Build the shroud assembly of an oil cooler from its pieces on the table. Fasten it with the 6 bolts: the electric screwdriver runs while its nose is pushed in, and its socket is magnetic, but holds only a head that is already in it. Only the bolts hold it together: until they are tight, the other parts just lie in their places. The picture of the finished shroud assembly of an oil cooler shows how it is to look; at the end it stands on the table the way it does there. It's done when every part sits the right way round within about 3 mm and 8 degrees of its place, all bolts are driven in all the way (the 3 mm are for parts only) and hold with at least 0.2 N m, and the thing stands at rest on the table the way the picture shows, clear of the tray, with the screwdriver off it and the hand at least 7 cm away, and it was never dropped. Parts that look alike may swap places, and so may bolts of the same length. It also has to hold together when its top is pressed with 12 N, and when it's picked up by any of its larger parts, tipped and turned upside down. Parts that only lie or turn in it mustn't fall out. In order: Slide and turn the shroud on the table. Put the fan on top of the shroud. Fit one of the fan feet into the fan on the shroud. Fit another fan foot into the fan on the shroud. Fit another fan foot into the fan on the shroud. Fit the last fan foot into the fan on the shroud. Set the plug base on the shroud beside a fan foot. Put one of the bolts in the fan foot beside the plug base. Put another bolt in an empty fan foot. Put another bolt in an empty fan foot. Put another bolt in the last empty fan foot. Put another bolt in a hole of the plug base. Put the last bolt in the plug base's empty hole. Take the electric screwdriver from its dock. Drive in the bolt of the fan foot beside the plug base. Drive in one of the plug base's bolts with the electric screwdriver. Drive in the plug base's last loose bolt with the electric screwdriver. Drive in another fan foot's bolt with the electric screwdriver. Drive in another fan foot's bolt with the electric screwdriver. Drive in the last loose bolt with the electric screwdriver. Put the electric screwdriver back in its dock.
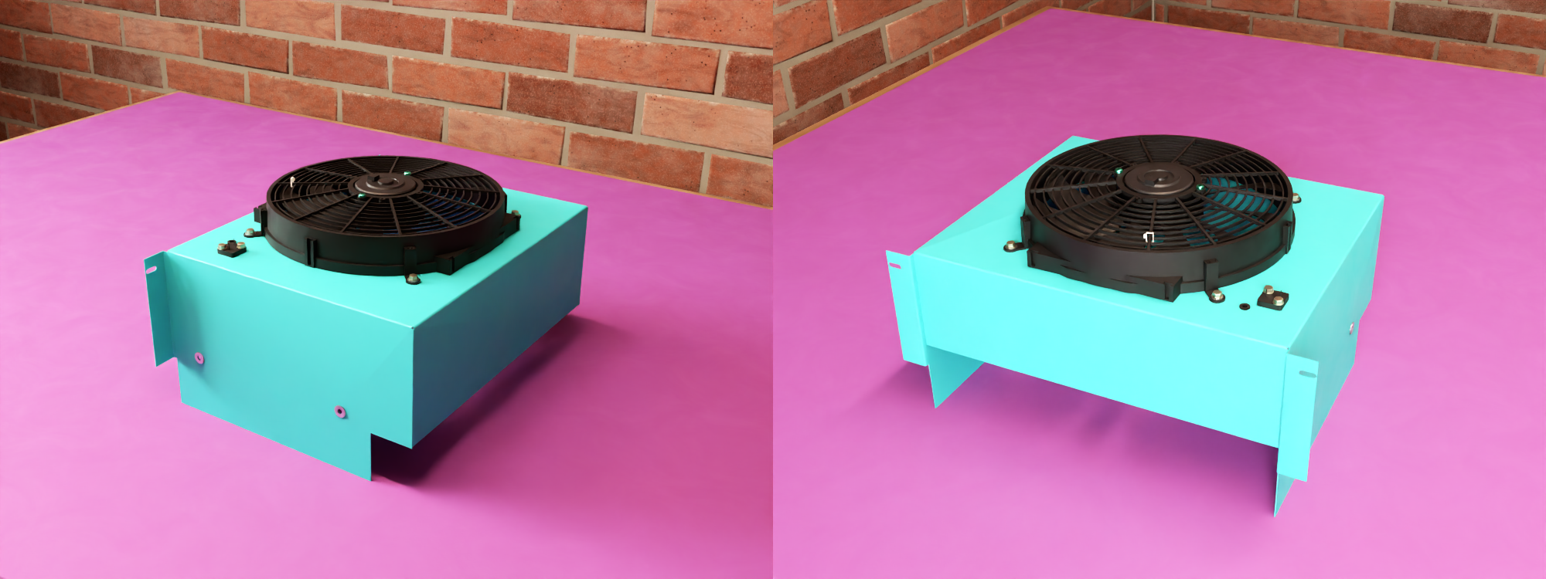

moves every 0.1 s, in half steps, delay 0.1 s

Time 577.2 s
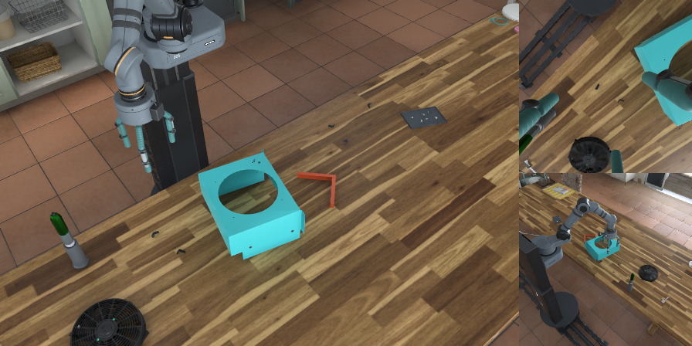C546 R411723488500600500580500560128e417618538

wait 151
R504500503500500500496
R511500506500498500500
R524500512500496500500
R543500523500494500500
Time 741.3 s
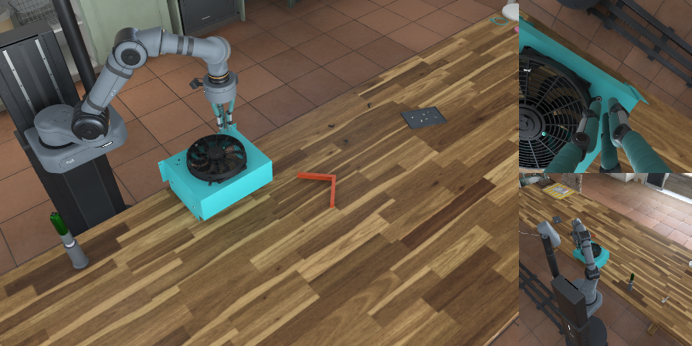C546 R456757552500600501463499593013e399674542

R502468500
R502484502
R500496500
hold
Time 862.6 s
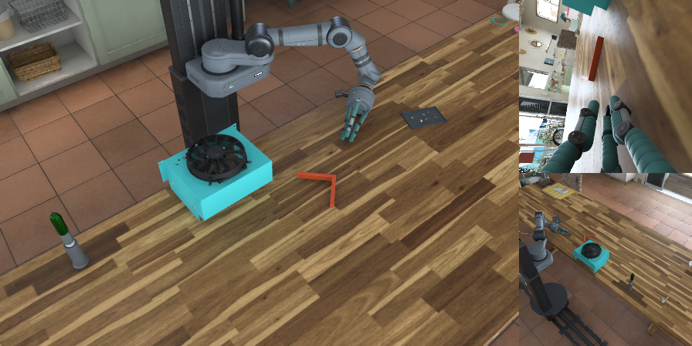C546 R565794576462528412426548547019e559725641

hold
hold
R500500500498500500515
R498500500498500500511
hold
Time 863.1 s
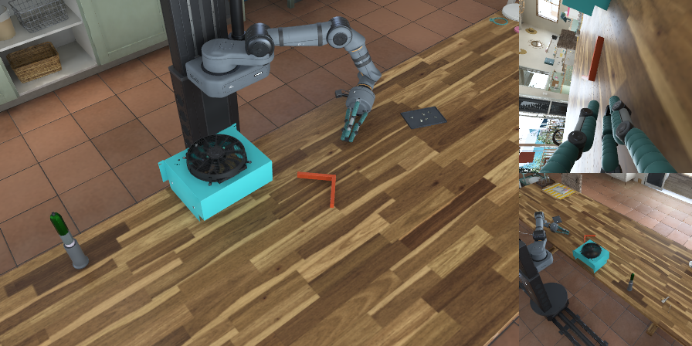C546 R565794576462528412426548547020e559725641

hold
R500500500
R502498502
R503494507
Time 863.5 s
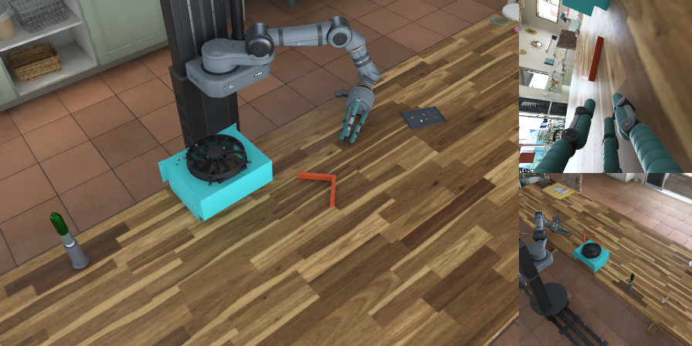C546 R565794576462528412426548547030e559725641

R504484511
R506476513502500498500
R506474511509502491500
R505476507517506484500
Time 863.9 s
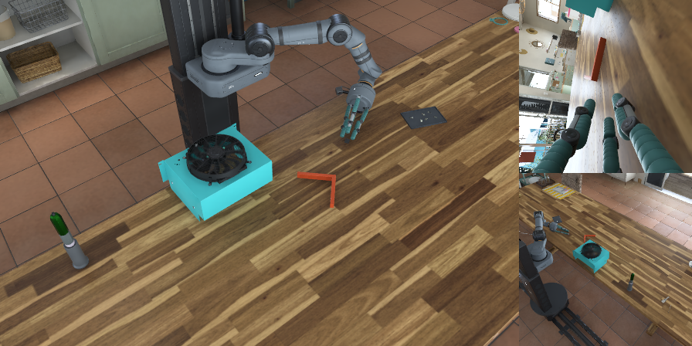C546 R566791579463529412426548547030e559722642

R502484498528510474500
R499492492538512466500
R498496489540514464500
R498496489542514464500
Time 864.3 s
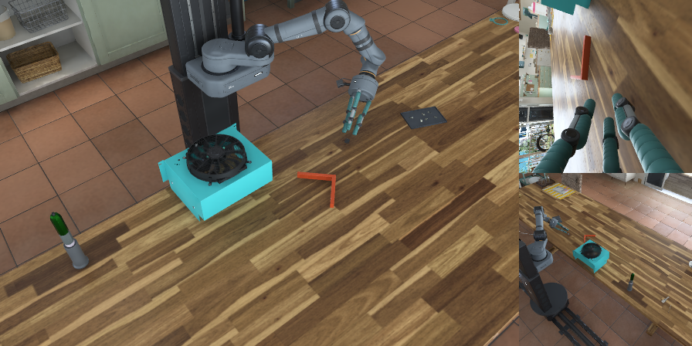C546 R567787579465552422439550561030e554704636

R500494490542514464500
R498494489542516464500
R498496489546518469500
R499496492547520471500
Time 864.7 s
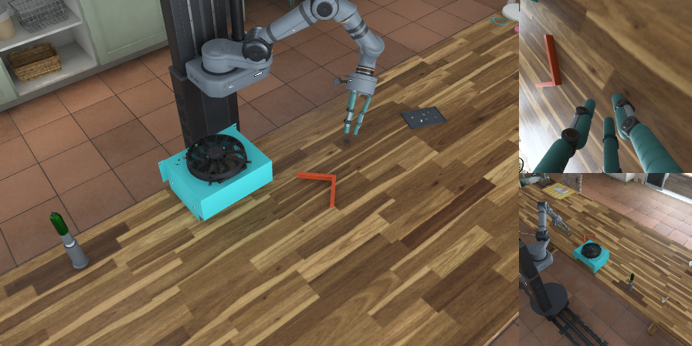C546 R566786577476581446459542581030e541686623

R499494492547520473500
R499492492545520475500
R502492490540518476500
R503494492534514479500
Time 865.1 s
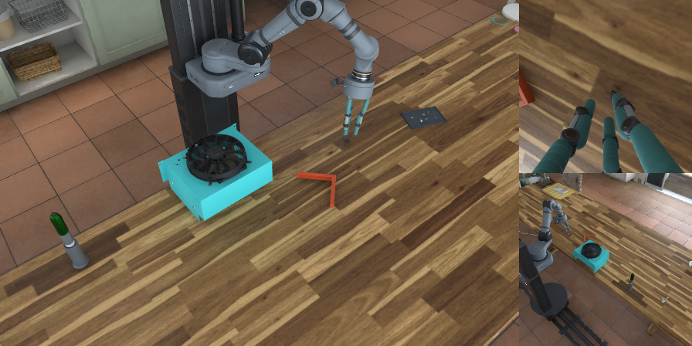C546 R566785575489597479479518596030e530679608

R503496496525510486500
R500498498515506492500
R500500500
R500500498502500498500
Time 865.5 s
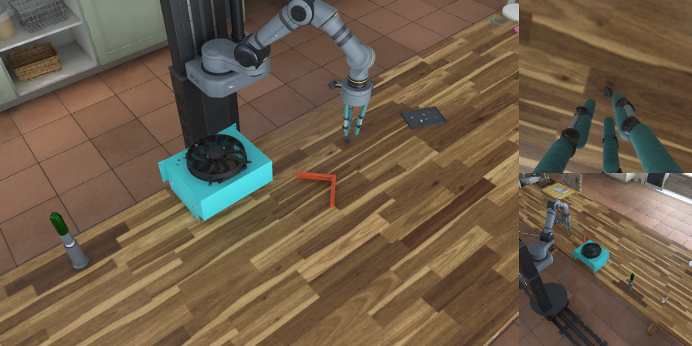C546 R566784574499600498488502599030e524678599

R500500500
hold
hold
hold
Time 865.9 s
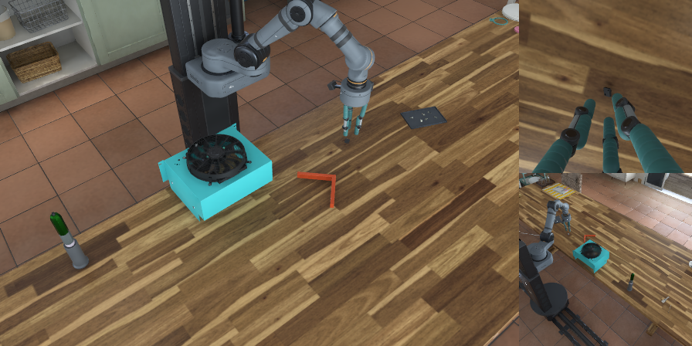C546 R566784574500600499488501599030e523678599

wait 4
R500500500500502500500
R500500500502506500500
R498500498502512500500
R499502496504526499500
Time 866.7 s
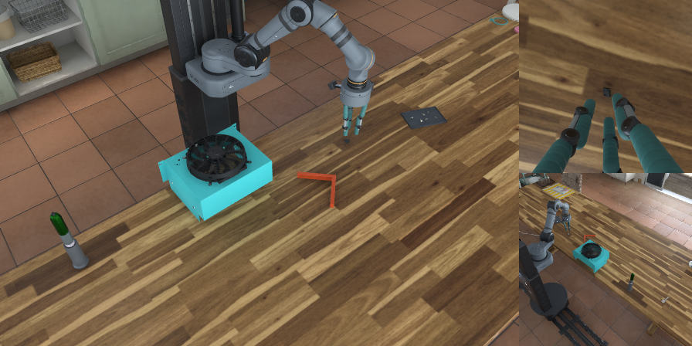C546 R566784574500600500491500600030e523678598

R498502498506538499500
R496500497508548499500
R496500499510556500500
R496500497510558500500
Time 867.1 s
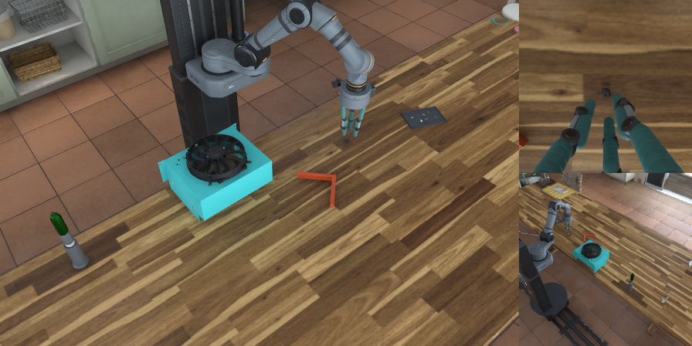C546 R566784573501600505522495597030e523679596

R499502496510558500500
R498500498511558498500
R496500497511558498500
R497500495510558502500
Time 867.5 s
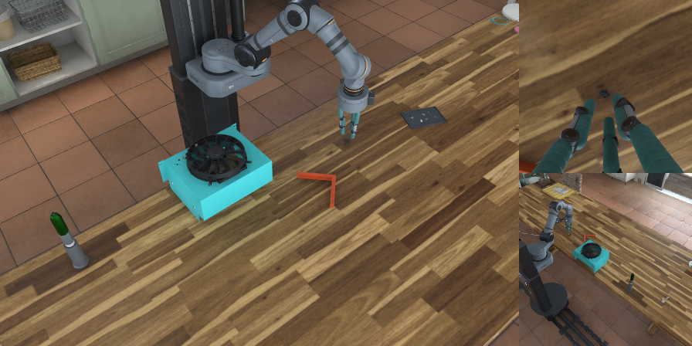C546 R565784573506599512562488577030e521679594

R498500498512558504500
R498502498513556506500
R496502497515556507500
R496500497515556507500
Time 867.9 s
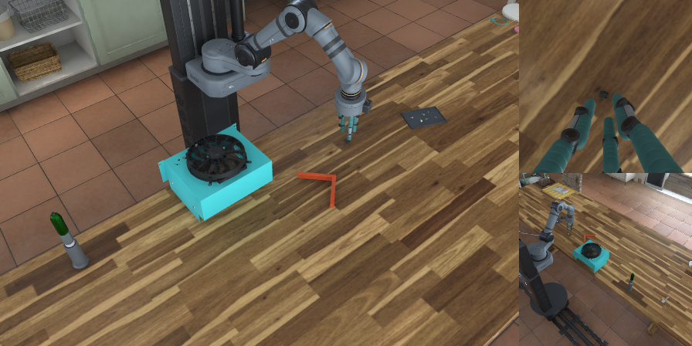C546 R565784572508598518590485542030e520680591

R498500498515556507500
R498500500515556507500
R498500498515556508500
R497500495515556508500
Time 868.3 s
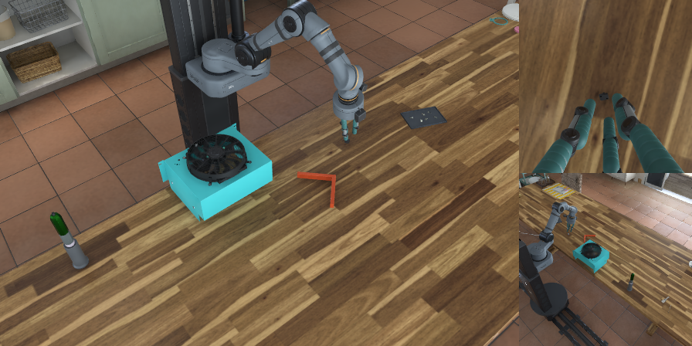C546 R564784571513596524599488498030e519681588

R497500495515556508500
R496500497516554513500
R496500497518554515500
R497500495520554515500
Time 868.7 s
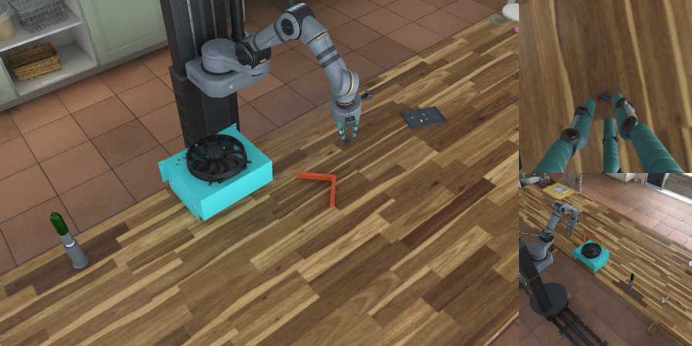C546 R564784571516594530590499456030e518682585

R496500497520554513500
R497500495518554513500
R498500498520554515500
R498500498520552515500
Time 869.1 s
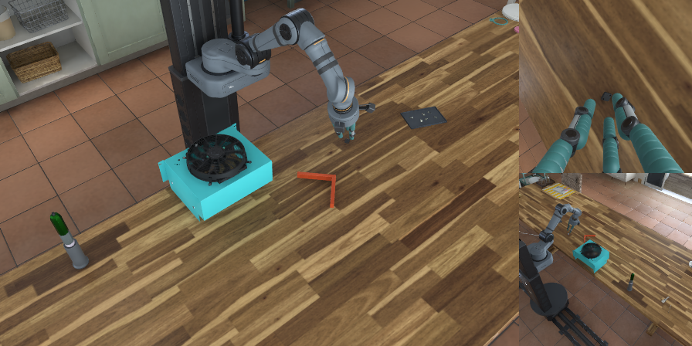C546 R563784570520591536563516424030e517685581

R497500495520552515500
R497500495519552517500
R497500495521550520500
R498502498523550522500
